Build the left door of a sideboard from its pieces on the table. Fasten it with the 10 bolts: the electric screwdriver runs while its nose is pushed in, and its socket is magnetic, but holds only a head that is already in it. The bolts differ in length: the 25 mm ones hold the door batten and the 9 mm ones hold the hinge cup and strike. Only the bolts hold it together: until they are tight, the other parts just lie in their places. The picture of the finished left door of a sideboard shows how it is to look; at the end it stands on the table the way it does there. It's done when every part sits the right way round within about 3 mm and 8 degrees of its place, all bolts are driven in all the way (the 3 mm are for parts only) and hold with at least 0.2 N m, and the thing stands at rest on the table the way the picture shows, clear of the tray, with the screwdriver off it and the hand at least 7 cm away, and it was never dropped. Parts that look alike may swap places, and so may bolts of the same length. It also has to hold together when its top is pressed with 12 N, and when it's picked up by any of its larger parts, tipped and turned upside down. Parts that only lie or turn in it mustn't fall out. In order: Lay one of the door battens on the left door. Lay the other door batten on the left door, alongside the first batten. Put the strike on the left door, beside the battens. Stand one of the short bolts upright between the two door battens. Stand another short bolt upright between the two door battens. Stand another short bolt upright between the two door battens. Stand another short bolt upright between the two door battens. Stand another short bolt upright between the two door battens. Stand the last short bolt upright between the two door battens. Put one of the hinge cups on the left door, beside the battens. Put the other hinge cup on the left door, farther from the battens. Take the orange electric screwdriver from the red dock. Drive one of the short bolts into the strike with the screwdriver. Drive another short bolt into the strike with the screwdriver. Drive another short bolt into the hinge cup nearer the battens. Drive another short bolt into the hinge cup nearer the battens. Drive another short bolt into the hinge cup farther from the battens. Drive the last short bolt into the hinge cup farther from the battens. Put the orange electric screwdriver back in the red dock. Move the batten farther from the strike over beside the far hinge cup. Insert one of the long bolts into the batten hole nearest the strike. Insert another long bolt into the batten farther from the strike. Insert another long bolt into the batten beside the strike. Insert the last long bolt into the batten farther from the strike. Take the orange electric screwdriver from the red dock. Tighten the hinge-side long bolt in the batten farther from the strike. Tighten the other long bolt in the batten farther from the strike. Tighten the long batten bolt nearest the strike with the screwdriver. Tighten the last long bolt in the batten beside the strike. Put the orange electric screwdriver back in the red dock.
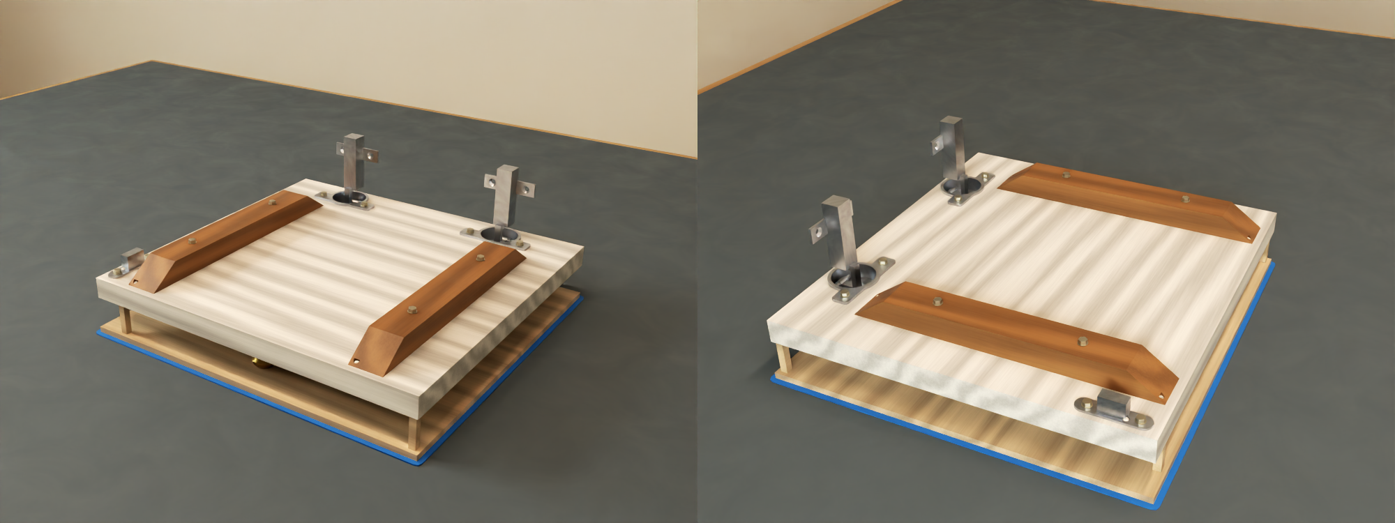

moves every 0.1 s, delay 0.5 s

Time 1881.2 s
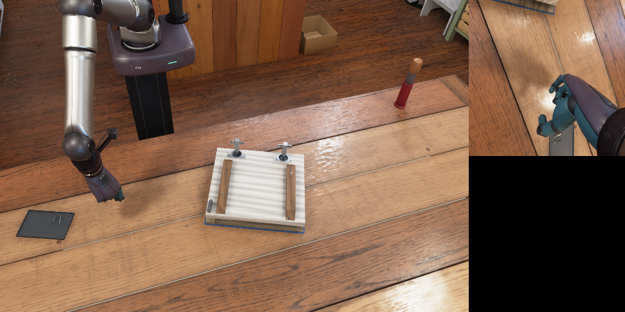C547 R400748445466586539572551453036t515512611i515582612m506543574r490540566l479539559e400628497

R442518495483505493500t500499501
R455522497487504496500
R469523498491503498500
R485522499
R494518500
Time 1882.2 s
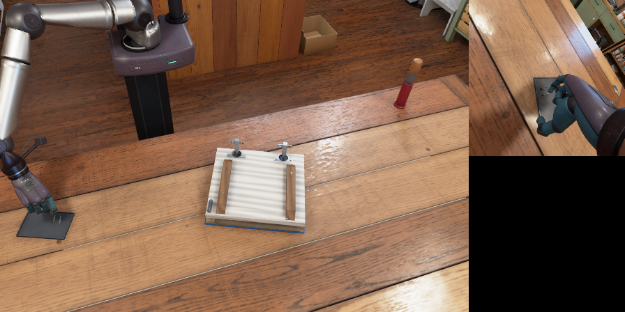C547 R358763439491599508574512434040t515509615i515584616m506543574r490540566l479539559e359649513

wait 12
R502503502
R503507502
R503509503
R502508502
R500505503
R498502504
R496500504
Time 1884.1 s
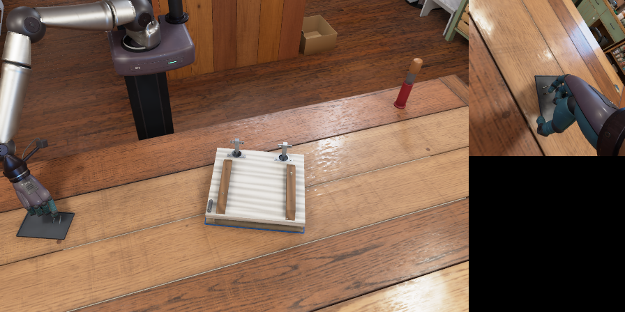C547 R358765439490599508574512434040t515509615i515584616m506543574r490540566l479539559e359651512

R494499504
R494499504
R494499504
R495499505
R495499504
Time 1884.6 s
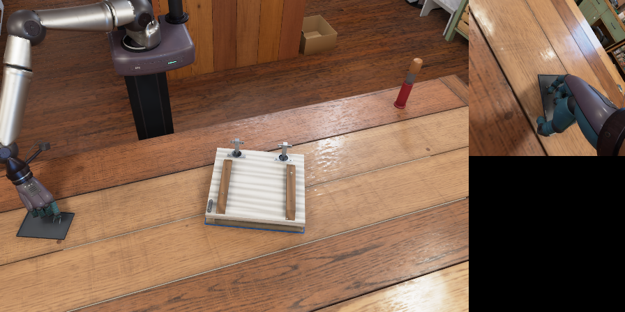C547 R358768440491599508574512434040t515509615i515584616m506543574r490540566l479539559e358652512

R497496503
R500492501t500501499i500498498
R501487500t502512491i502488492
R501485500
R501487500t501510493i501491494
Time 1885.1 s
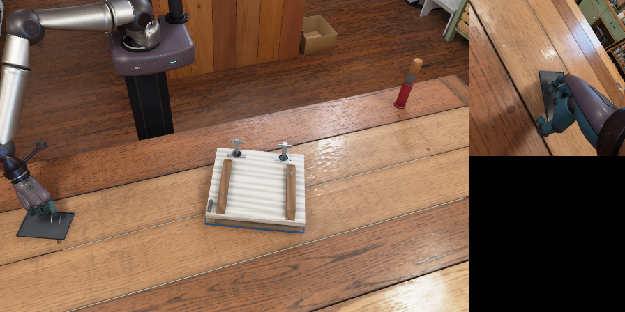C547 R356768441491599508574512434040t515509615i515584616m506543574r490540566l479539559e357652514

Rt500506497i500495498
Rt499499500i501493498r500500499
Rt500507498i502487495m500500497r500500497l500500498
Rt501515495i503481491l501500497
Rt500498500i499504502m500500499r500500499l501500500
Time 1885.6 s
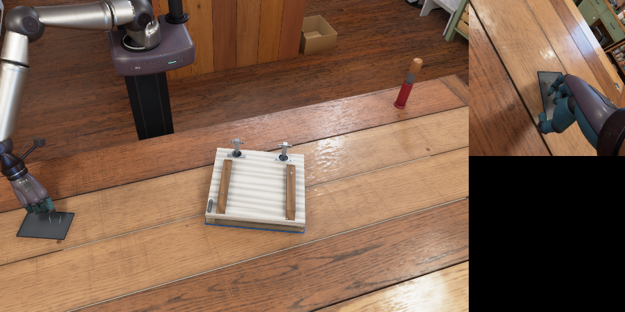C547 R355765441490599508574512434023t517520608i517573609m506543574r490540566l479539559e357649514

Rt500496502m500500502r500500502l500500502
Rl500500502
Rm500500502r500500502l500500501
hold
hold
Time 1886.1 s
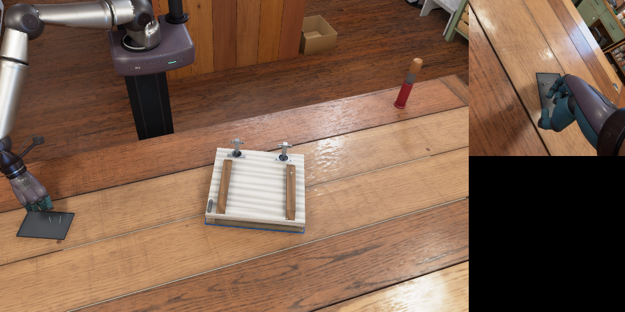C547 R355763441490599508574512434003t517531604i519556602m506543571r490540563l479539557e357649514

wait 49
R500496502500501500500t500501500
R500491502500503500500
R500488501500507499500t500503499i500498499
R501491499499513498500t501507497i501493497m500500498r500500498l500500499
R501495498499518498500t501513495i502488495m500500497r500500497l500500497
R501498498499522498500t502519492i503482491m500500497
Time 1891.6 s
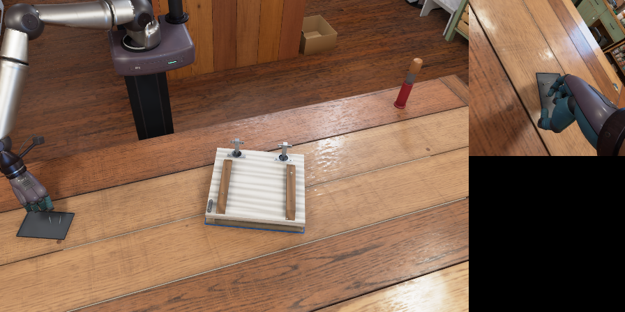C547 R355763441491599508574512434017t517524607i517569608m506543574r490540566l479539559e357649514

R501500498499523498500t502515494i503486494m500500497r500500497l501500497
R502500499499524498500t502510497i502491497m500500497r500500497l501501498
R502501499499524498500t501504500i500496501m500500497l501501498
R502501499499524499500t499490505i498509506m500500505r500500504l499500503
R501501498499524499500t499491504i498508505l499500503
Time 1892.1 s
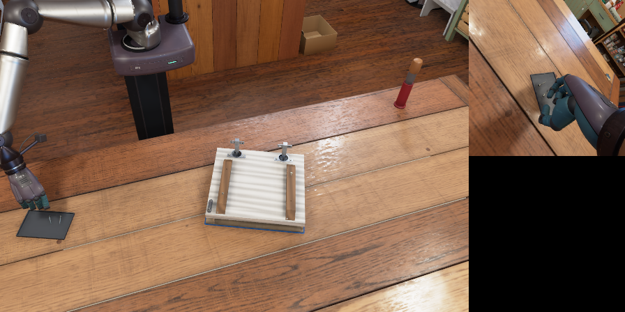C547 R356760440495600509557510418000t518540601i520554601m506543571r490540563l479539557e357644516

R501500497499524499500
R501501498499523499500i499501501l500500502
R502501498499523499500
R502501498499523500500t500501500
R502500498499524500500t500501500
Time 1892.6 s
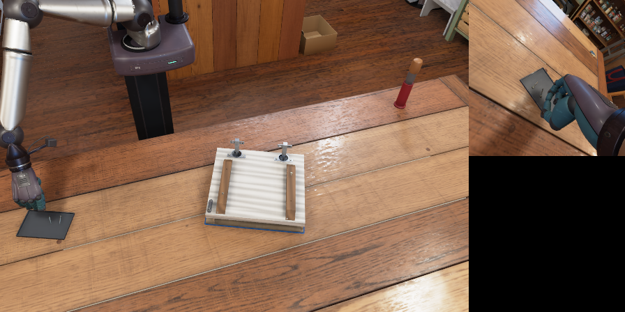C547 R356761439500600508528508404001t518536605i519559607m506543573r490540564l479539557e359641517

R502501499499524501500
R502501499499524501500
R502501499499524501500
R502500499499524502500
R502501499499523502500
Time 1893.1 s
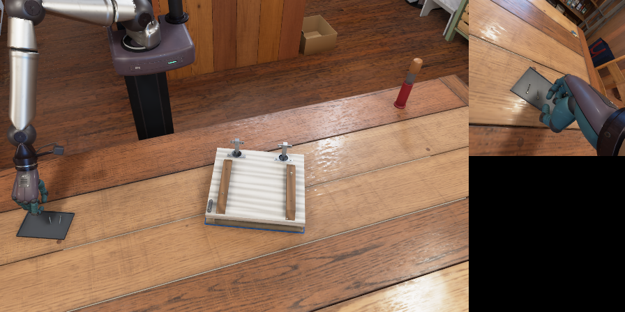C547 R357762438505600506493506400003t518534606i518561608m506543574r490540566l479539559e363638514

R502502499498523503500e525497482
R502502499498523503500e525499482
R502502499498524504500
R502502498498523504500e528502481
R503502498498522504500
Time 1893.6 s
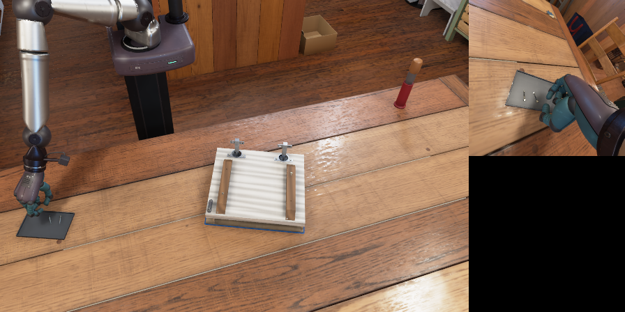C547 R358763437505600502458504409003t518534606i518561608m506543574r490540566l479539559e372635507

R503503499498519504500
R502505500499515504500
R502508500500510503500
R501512500
R501511501
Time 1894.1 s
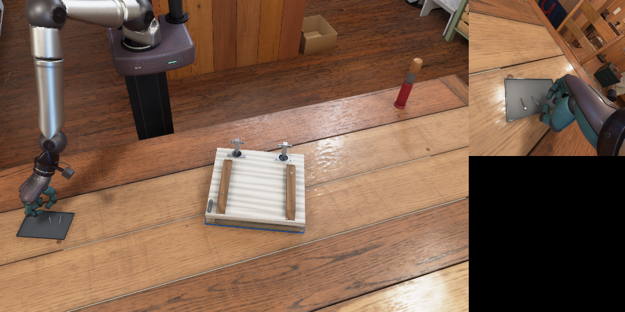C547 R358764435500600498427498432003t518534606i518561608m506543574r490540566l479539559e383635500

R500507501
R500502501
hold
hold
hold
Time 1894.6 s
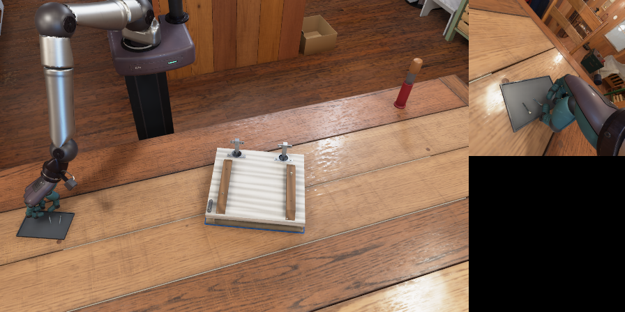C547 R359768435497600498420496441003t518534606i518561608m506543574r490540566l479539559e387639496

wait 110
R502501499
R504505496499500500500
R504507495
R503508496
R501506498
R501507500
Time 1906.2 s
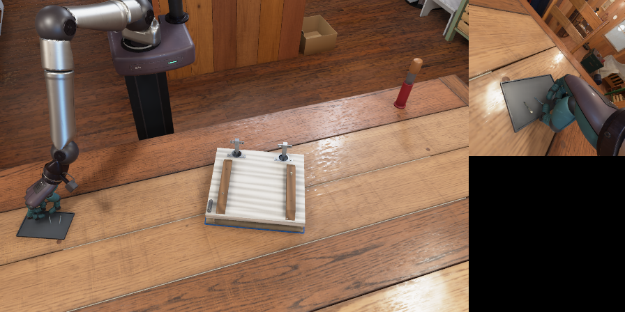C547 R359769435497600497420496441003t518534606i518561608m506543574r490540566l479539559e387640495

hold
hold
hold
hold
Rt500499500
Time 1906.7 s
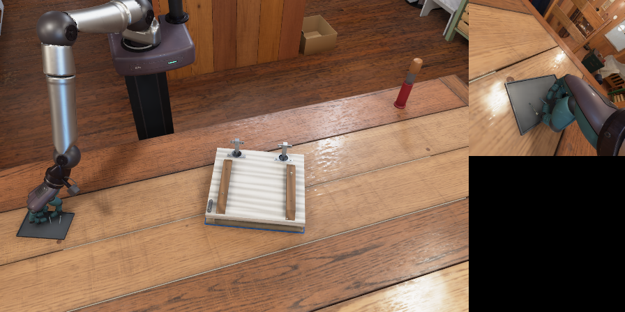C547 R360772433497600497420495441003t518534606i518561608m506543574r490540566l479539559e387644494

hold
Rt500499501
hold
Rt500502501i500497500
Rt500501499i500498499
Rt501504498i501496498m500500498r500500498l500500498
R500502501t501505497i501495497m500500497r500500497
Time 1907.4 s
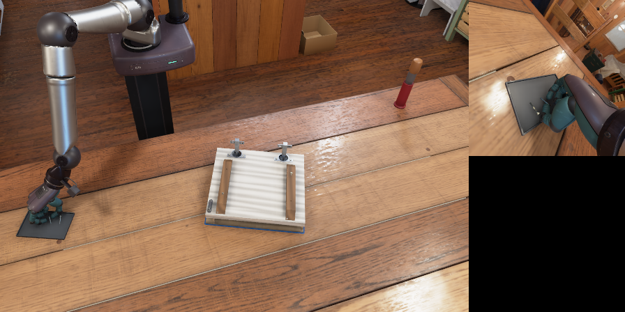C547 R360772433497600497420496441003t517534606i518561608m506543574r490540566l479539559e387644494

Ri501496498m500500497l501500497
R500499501500500500500t500503499m500500497r500500497
Ri500498500m500500497r500500497l501501498
Rm500500497l500500498
Rt500502500i500498500m500500497r500500497l500500498
Ri500498500m500500497l500500498
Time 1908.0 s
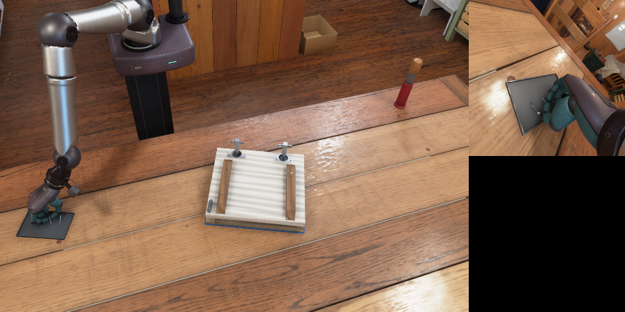C547 R360773433497600497420496441000t519539603i519555605m506543571r490540563l479540557e387644494

Rt500500501i500500501m500500497r500501497l500501498
Rt499498502i499502502m500501498r499501499
Rm500501502r499501502l500500502
Rt499497501i499503501m500500505r500500504l500499504
R501501501500500501500i500503501r500499504
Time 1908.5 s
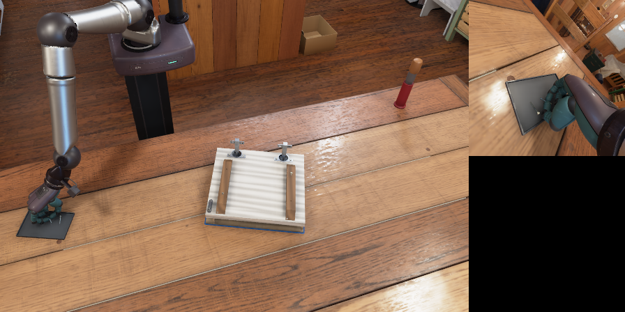C547 R360773433497600497420496441000t518540604i519554606m506543567r490540559l479540554e387644494

Rt500504500i500496500m500500507r500499506l500499505
hold
Rt500504501
Rt500499500i500500501
Rt501501499i501498499m500500499r500500499l501500499
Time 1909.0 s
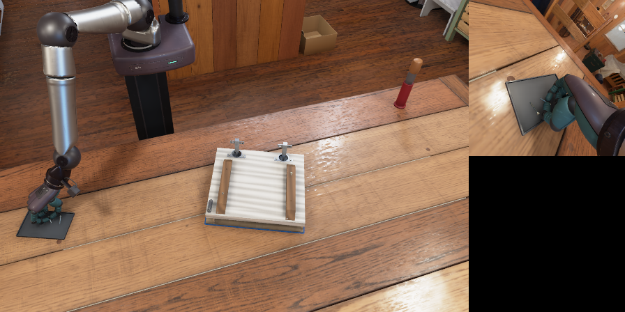C547 R360773433496600497420495441000t517537606i519556607m506543570r490540562l479540556e388644494

Rt501503498i501497498m500500497r500500497l501500497
R501500502
R501498502m500500497r500500497
R501495502i500497499m500500497r500500497l500500498
R501492501m500500497l500500498
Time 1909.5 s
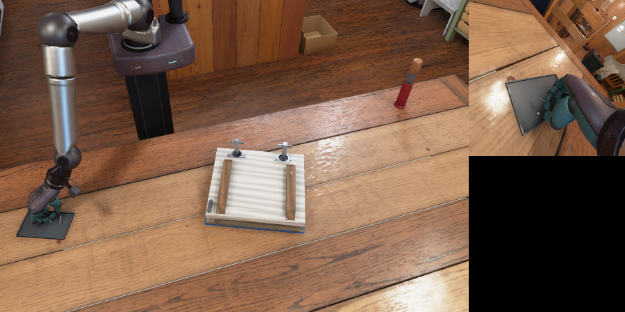C547 R360772433496600497420495441000t517540606i519554608m506543574r490540566l479539559e388644494

R500490501t500503498i500496498m500500497r500501497l500500498
R500490501t501504498i501495498m500500497l500501498
R500493501t500505498m500500497r500501497l501501498
Rm500500497l501501498
Rr500501498l500501498
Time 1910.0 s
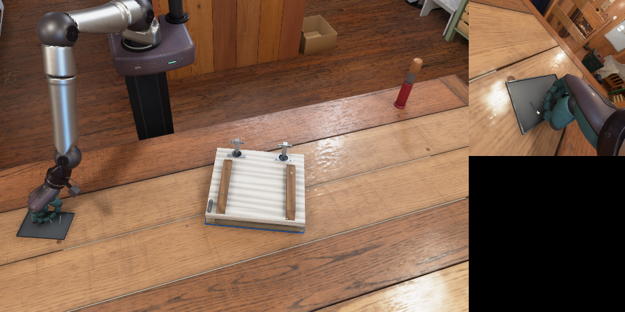C547 R360771433496600497420495441000t518540606i519553608m507544569r490540561l479539555e388643494

Rm500501498r500501498
Rt501505497i501495497
Rr500501499l500501499
Rm500501499
Rr499501499
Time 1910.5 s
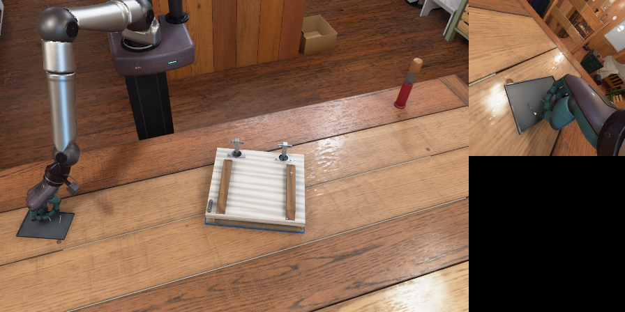C547 R360769433496600497420495441000t517541606i519553608m507544565r490541558l479541552e388641495

hold
hold
hold
Rr500501500
hold
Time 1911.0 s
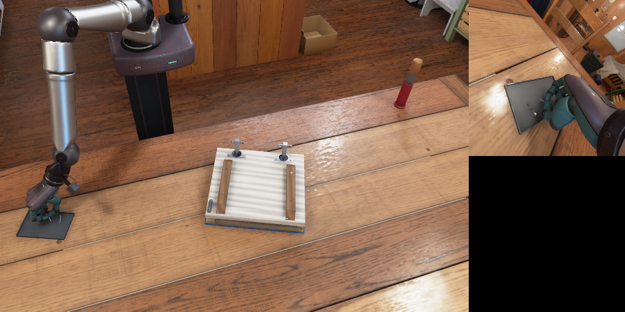C547 R360769433496600497420495441000t518541606i520553608m507545563r490543556l478542551e388641495

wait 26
Rt501505497
hold
hold
hold
hold
R501495501t501504498i500496497
R501487502t501503498i500497497
R506476503500498501500i500497498m500499501r500500501
R518468506502495503500t501502499i500498498m500499502r500499501l501499501
R533464509504491506500r500499502l501499502
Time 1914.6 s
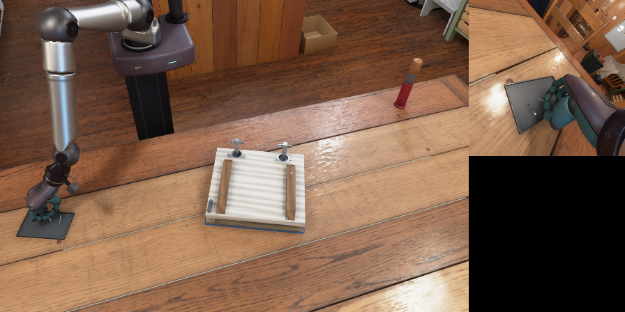C547 R360769433496600497420495441000t518541606i520553608m507545563r490543556l478542551e388641495

R546466511505487509500m500500502
R555471513506484512500m500500502r500500502
R559476515507482513500i500498499m500500502l500500501e537476504
R560480516508482514500t500501499r500499501
R559483517507482514500m500500501l500499501
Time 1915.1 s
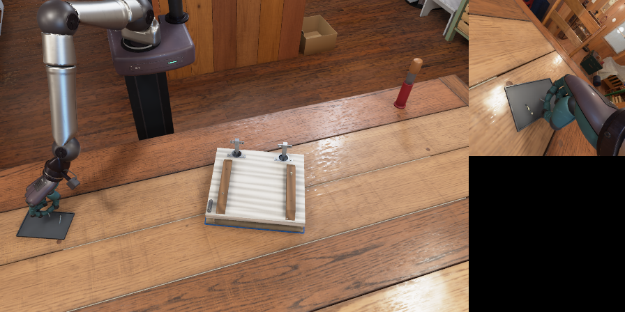C547 R363761434494600498422494438000t518540606i519553608m507544564r490543557l478541552e393632497

R561486517507482514500m500500501
R562487517506482514500r500500501
R563487517506482514500m500500501
R563488516506482515500
R563489517506483515500e541499503
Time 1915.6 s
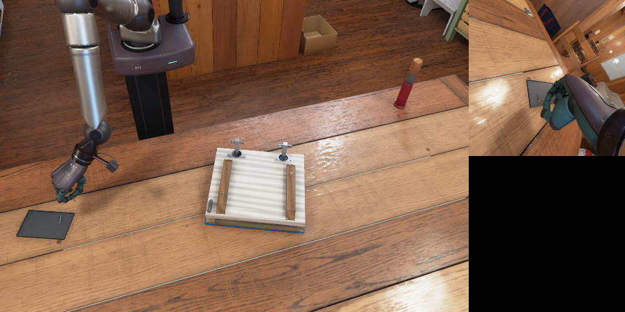C547 R386749440476597503441488420000t518540606i519553608m507544566r490542559l478541553e409621499

R562490517505483516500
R562490517505483516500
R561491518504483516500l500500501
R562491519504483516500
R562492520503483517500
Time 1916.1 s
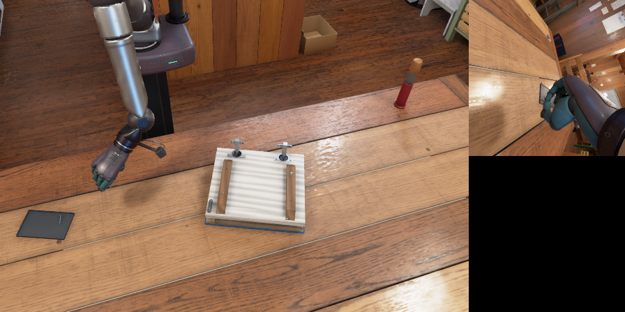C547 R413744447454589502468486406000t518540606i519553608m507544567r490541560l478540554e428618501

R563494520503483517500
R562495520502484517500l501500500
R561496520502484517500
R560496521501484517500
R561496521501484518500
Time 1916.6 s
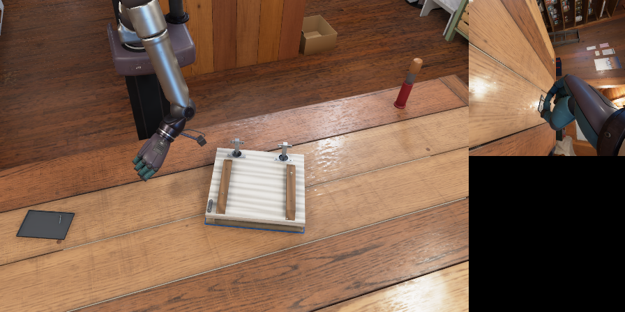C547 R439739455435576492496487401000t518540606i519553608m507544567r490542560l478540555e447619504

R561498520500485518500e541523515
R561501519499485518500t499501500
R560507518499486517500
R554513516498487515500
R541520512499491511500
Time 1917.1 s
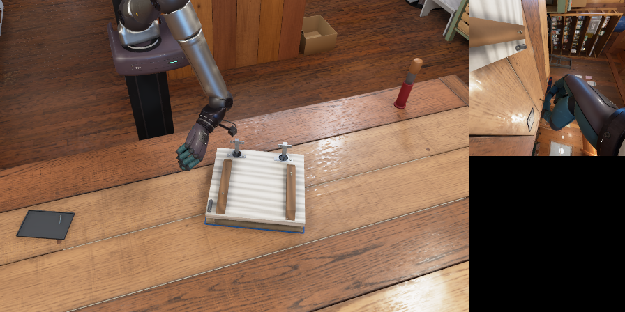C547 R468736464420555474526493404000t518540606i519553608m507544567r490542560l479540555e466626510

R526524507499494507500
R512523503
R504520502
R501517501
R500515501
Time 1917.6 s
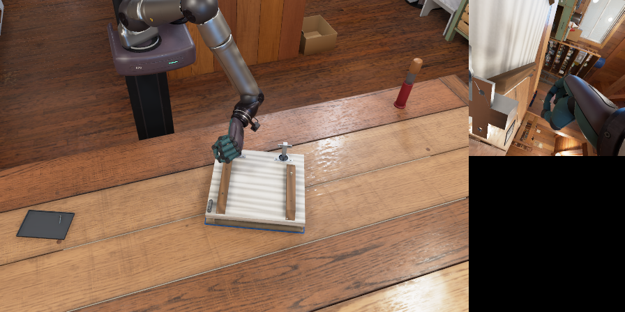C547 R492738470416535458544499410000t518540606i519553608m507544567r490542560l479540555e483639517

hold
hold
hold
hold
hold
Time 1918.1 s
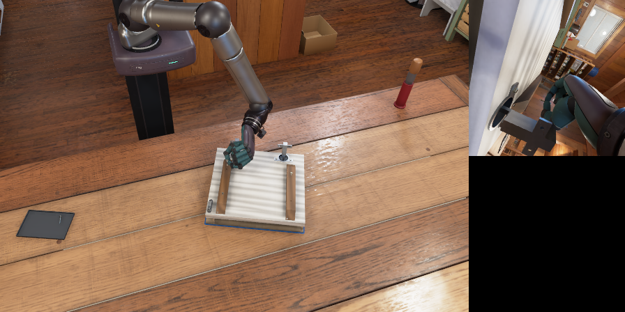C547 R497747471416531455547501412000t518540606i519553608m507544567r490542560l479540555e488649518

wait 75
Ri501498498
hold
hold
hold
hold
hold
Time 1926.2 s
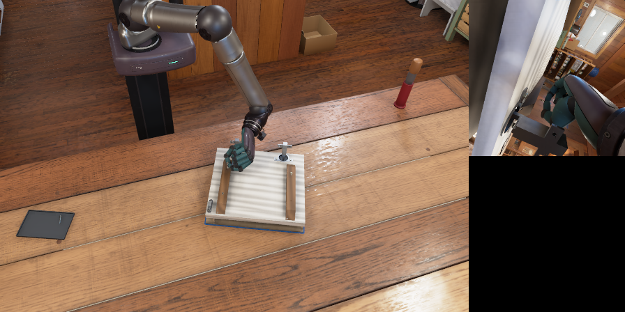C547 R497749471416531455547501412000t518540606i519553608m507544567r490542560l479540555e488650517

hold
hold
hold
hold
hold
Ri500498499
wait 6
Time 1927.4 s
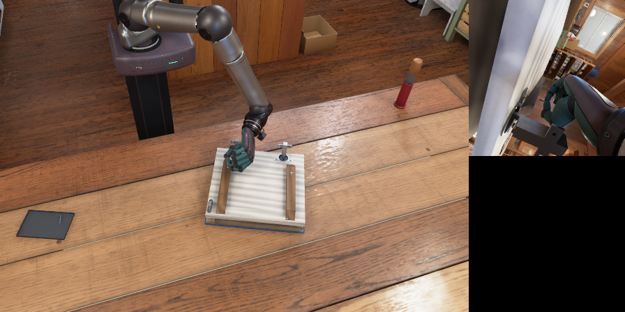C547 R497749471416531455547501412000t518540606i519553608m507544568r490542560l479540555e488650517

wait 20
R498500501
hold
R497501500
R497501499
R496501499
hold
hold
hold
hold
hold
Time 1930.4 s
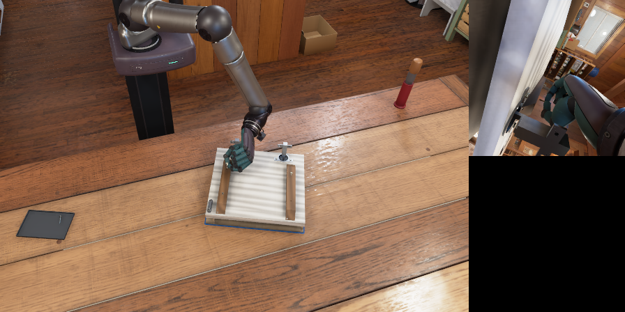C547 R496750471416531455547501412000t517540606i519553608m507544568r490542560l479540555e488650517

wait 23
Rt501502499
hold
hold
hold
hold
hold
hold
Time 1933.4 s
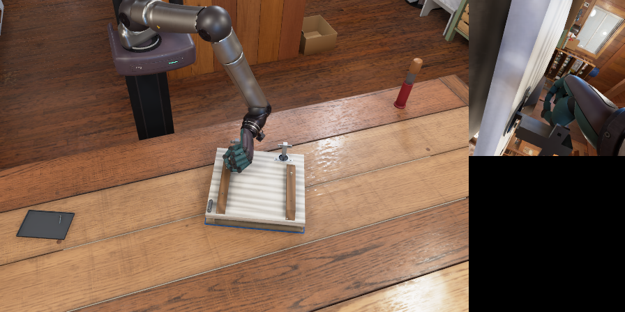C547 R496750471416531455547501412000t518540606i519553608m507544568r490542560l479540555e488650517

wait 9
Rt500501500
hold
hold
hold
hold
hold
R499500500
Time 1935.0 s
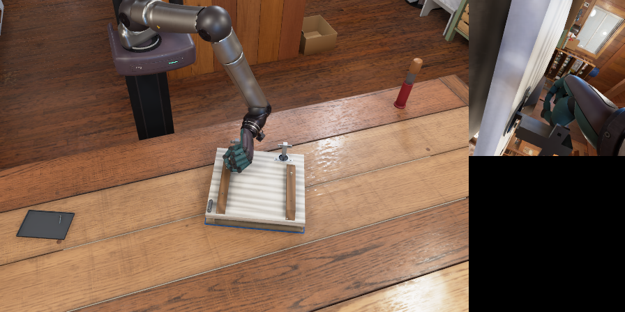C547 R496750471416531455547501412000t518540606i519553608m507544568r490542560l479540555e488650517

hold
R498501501
R498501501
R498501501
R499501501
R499501501
hold
R499500501
hold
R499499501
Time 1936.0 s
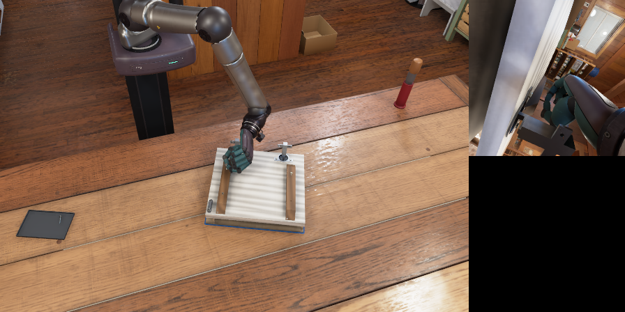C547 R496750471416531455547501412000t518541606i519553608m507544568r490542560l479540555e488651517

R499498501
hold
hold
R499500501t500502499
R499501501
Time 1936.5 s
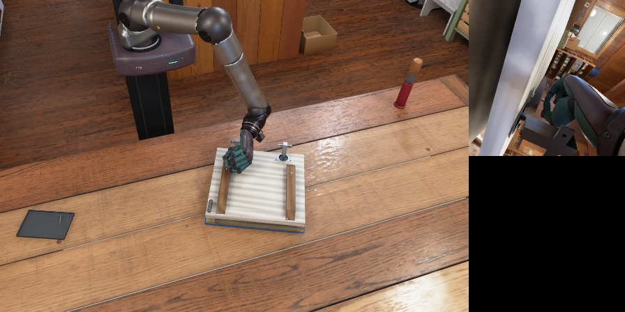C547 R496751471416531455547501412000t518540606i519553608m507544568r490542560l479540555e488651517

hold
hold
hold
R499498500
Ri500499500
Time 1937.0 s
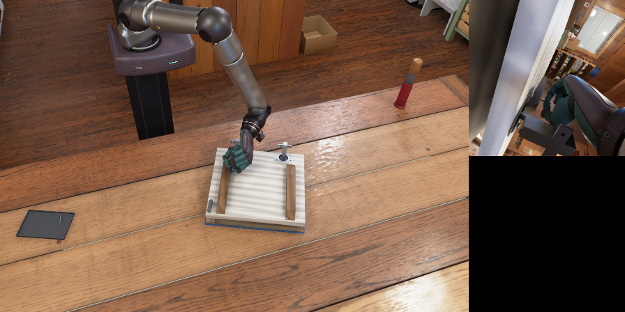C547 R496751471416531455547501412000t518541606i519552607m507544568r490541561l479540555e488651517

hold
R499500500
hold
R499501501
R499500501
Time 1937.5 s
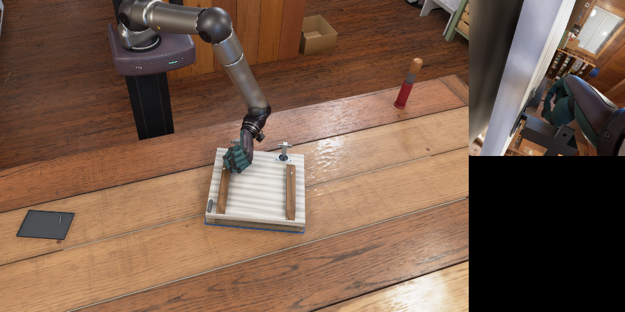C547 R496751471416531455547501412000t518541606i520552607m507544568r490541561l479540555e488651517

hold
hold
hold
hold
hold
